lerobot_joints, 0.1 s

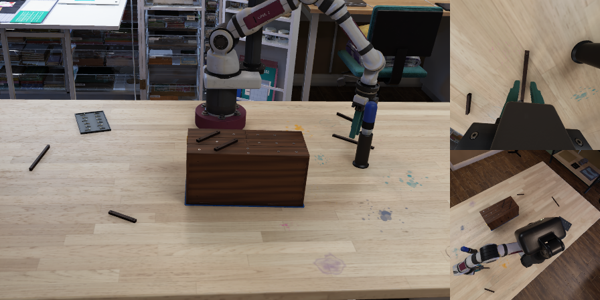R joints -70 49 88 -13 56 4, 143 417 36, -5 -7 -100, 77 -64 0, 22. Camera 1669 -161 808, -87 9 -48, 8 100 4
{"j1.pos": -70.1, "j2.pos": 49.2, "j3.pos": 87.8, "j4.pos": -12.5, "j5.pos": 55.6, "j6.pos": 4.0, "grip.pos": 28}

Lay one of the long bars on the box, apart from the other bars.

{"j1.pos": -70.3, "j2.pos": 51.0, "j3.pos": 88.0, "j4.pos": -11.7, "j5.pos": 53.3, "j6.pos": 5.0, "grip.pos": 28}
